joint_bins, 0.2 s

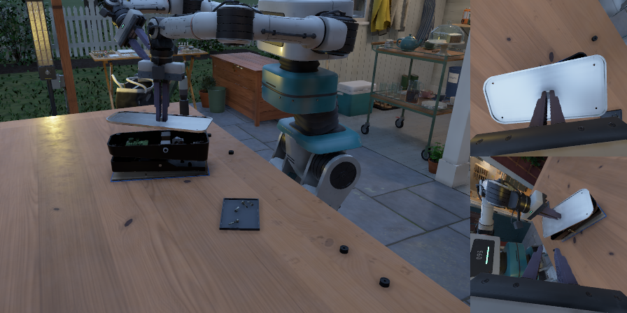R joints 104 36 -109 51 -24 103 156, 500 -183 1079, -40 68 -62, 49 -41 -77, 30. L joints 97 13 -98 81 94 -84 -46, 506 26 931, 7 2 -100, -91 41 -6, 7. Torso joints 353. Base. Camera 646 1205 1282, -28 -88 -38, -95 30 0

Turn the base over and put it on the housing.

127 129 128 129 127 127 127 60 122 127 125 117 133 130 145 0 132 128 128 128
